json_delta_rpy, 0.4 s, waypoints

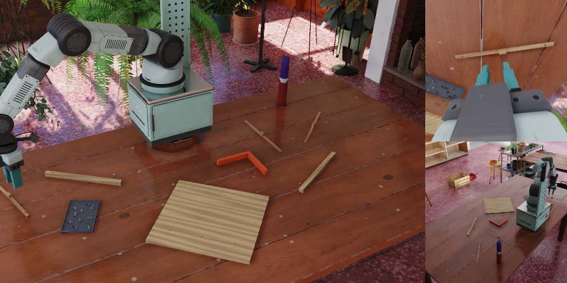R 93 -594 66, 0 0 -100, -95 -30 0, 32. Camera 1553 -698 1068, -73 42 -54, 48 88 2

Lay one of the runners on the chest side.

{"arm": {"position": {"x": -11.8, "y": -15.4, "z": -17.9}, "rotation": {"roll": -0.2, "pitch": 0.3, "yaw": -3.7}, "grip": 0.32}}
